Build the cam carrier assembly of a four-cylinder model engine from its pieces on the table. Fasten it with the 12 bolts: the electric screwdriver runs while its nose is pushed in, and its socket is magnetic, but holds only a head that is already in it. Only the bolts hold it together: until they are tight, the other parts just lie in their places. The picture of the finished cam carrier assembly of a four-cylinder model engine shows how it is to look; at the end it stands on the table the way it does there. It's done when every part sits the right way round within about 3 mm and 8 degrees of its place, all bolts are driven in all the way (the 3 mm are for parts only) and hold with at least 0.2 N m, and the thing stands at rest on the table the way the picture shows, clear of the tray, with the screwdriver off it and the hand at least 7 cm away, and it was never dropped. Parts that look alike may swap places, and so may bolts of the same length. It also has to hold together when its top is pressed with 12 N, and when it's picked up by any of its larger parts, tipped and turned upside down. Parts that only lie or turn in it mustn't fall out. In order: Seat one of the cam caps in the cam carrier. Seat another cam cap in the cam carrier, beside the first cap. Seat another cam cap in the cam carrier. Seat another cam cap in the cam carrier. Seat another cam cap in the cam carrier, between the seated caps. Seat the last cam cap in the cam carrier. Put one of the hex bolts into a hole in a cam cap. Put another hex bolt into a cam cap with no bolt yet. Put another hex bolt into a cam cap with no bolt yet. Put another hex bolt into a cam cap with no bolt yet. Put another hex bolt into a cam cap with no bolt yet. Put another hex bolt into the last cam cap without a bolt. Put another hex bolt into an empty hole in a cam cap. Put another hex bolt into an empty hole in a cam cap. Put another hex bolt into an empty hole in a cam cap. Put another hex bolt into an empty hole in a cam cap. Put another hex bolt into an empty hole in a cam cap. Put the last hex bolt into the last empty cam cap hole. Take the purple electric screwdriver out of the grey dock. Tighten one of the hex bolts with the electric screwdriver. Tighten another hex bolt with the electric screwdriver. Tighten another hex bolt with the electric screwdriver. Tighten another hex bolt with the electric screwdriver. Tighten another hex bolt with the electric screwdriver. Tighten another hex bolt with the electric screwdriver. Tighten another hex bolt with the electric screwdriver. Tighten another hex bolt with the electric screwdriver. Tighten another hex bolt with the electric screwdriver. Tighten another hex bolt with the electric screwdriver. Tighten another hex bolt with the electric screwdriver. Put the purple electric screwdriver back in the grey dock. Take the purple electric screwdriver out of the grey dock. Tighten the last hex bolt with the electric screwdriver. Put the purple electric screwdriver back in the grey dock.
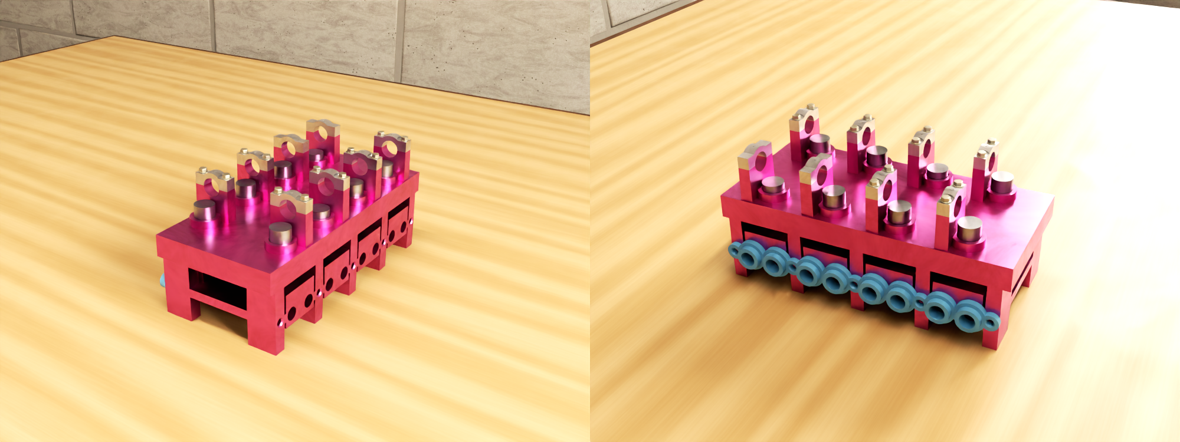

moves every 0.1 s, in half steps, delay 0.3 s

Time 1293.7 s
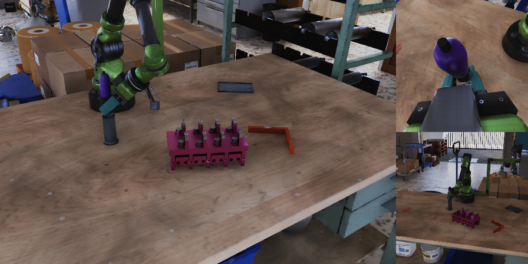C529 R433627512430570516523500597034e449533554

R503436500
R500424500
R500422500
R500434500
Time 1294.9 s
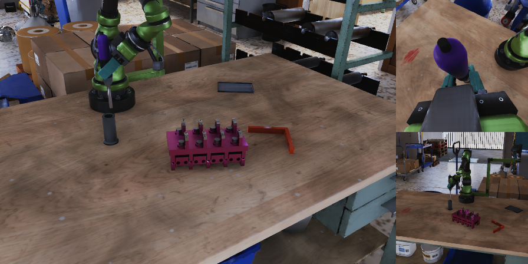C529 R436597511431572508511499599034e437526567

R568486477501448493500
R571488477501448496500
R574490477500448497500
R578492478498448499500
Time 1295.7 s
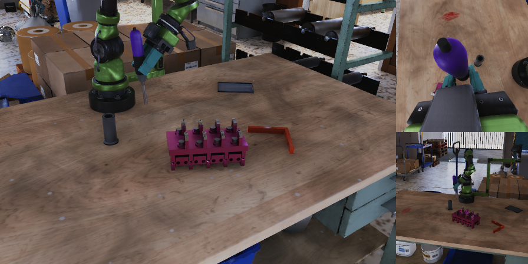C529 R467592501449576458435499576034e438525572

R567508489493454502500
R553508493495462503500
R536508496496472502500
R524508498496480502500
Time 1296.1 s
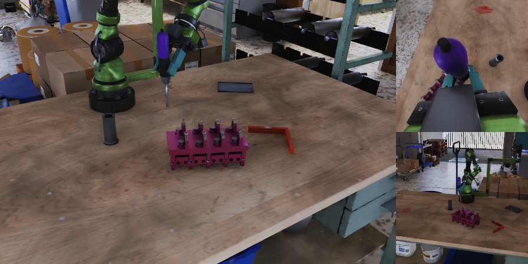C529 R482593499466573441414500551034e439526572

R516508500497486500500
R513508500497492500500
R507506498
R504506498
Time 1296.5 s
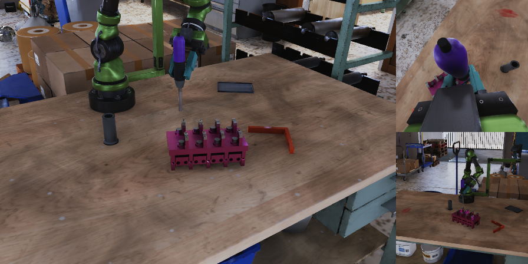C529 R489595498477571433405500533034e440526573

R501506498500500500500
R500504500
R499502502
hold
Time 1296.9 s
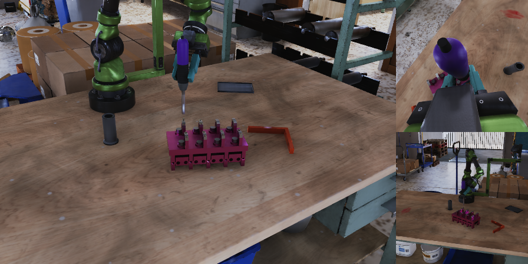C529 R491597498479570432405500530034e441526572

hold
hold
hold
hold
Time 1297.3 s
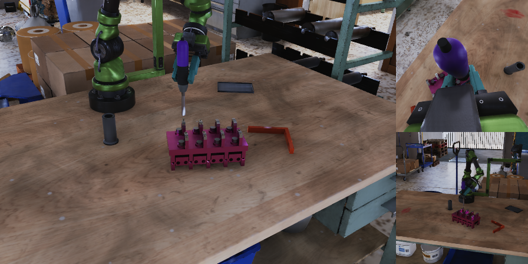C529 R491597498479570432405500530034e441526572

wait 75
R501502498
R501506498
R501508498
R501506498
R500504500
R500502500
R500502500
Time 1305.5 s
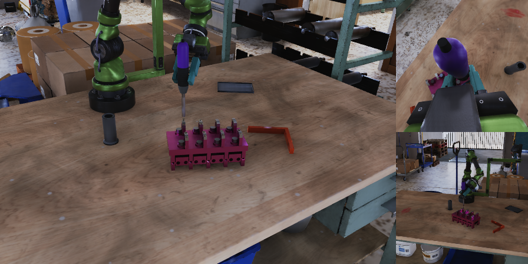C529 R491599498478570432405500530034e442526571

hold
R500500500
R500500500
hold
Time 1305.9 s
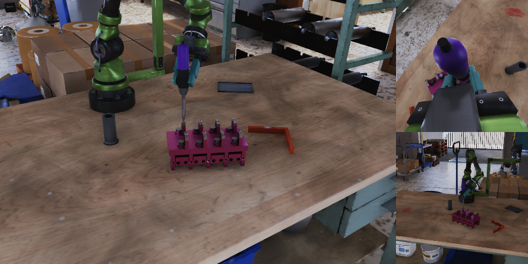C529 R491600497479570432405500530034e442526571

R500500500
R500502500
hold
hold
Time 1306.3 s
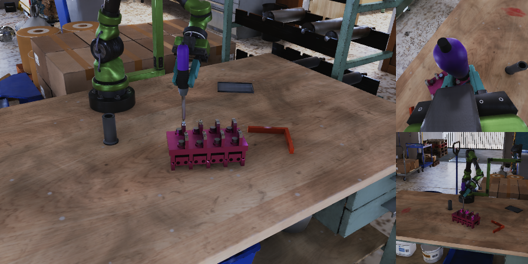C529 R491600497479570432405500530034e442526571

hold
hold
hold
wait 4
R500504500
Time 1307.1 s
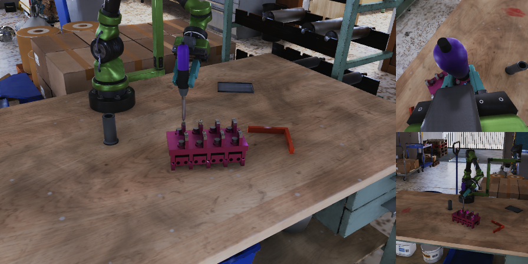C529 R491600497479570432405500530034e442526571

R499506502
R499508502
hold
R500506500
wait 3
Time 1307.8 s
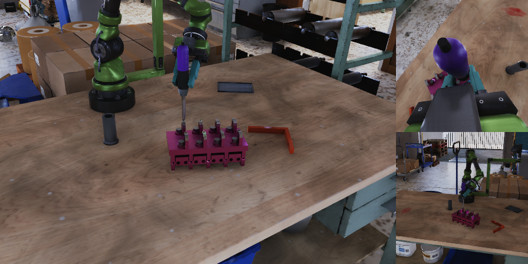C529 R491601498479570432405501530034e442526571

R497506500
hold
R497508500
hold
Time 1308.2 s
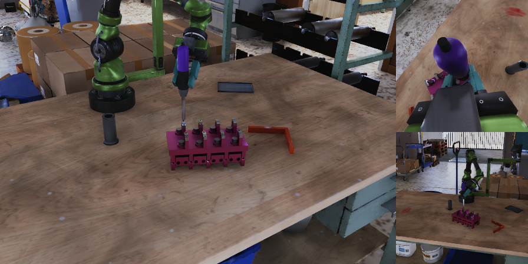C529 R491601497478570432405500530034e442526571

hold
R498506499
hold
hold
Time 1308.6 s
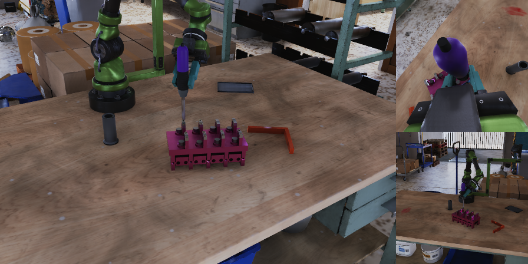C529 R491601498479570432405501530034e442526571

hold
R498508499
hold
hold
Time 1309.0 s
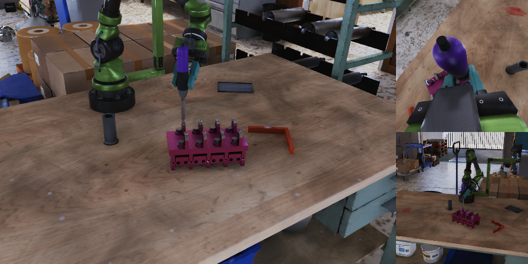C529 R491601498479570432405500530033e442526571

hold
hold
hold
hold
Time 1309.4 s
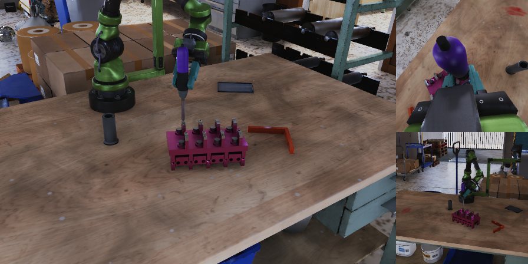C529 R491602497479570432405500530033e442527571

hold
hold
R498508499
hold
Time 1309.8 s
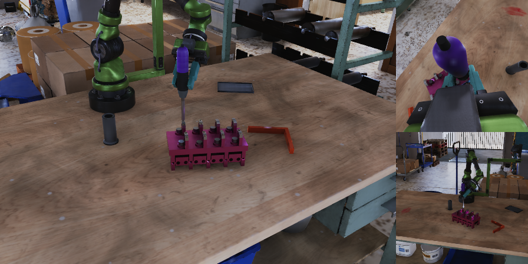C529 R491602497479570432405500530033e442527571

hold
R500506500
hold
hold
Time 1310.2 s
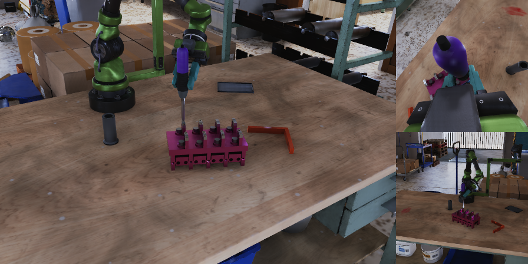C529 R490602497479570432405500530033e443527571

hold
hold
R500508500
hold
